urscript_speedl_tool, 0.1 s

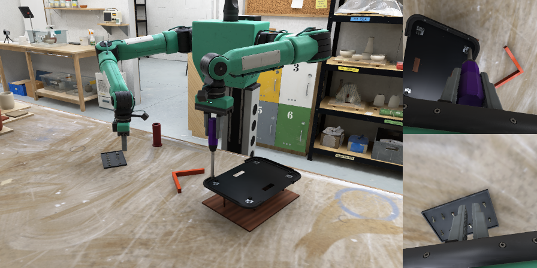R -323 582 1260, -4 100 -2, 19 -1 -98, 9. L 40 385 945, 0 100 0, -83 0 56, 29. Base. Camera 650, 0 38 92, 100 -1 0

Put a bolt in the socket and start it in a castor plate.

speedl(in_tool([-0.094, -0.102, 0.060, -0.03, -0.50, -0.18]), a=5) # right
rq_move(233) # right
speedl(in_tool([0.000, 0.000, 0.000, 0.00, 0.00, 0.00]), a=5) # left
rq_move(212) # left
set_base([0.000, 0.000, 0.00])
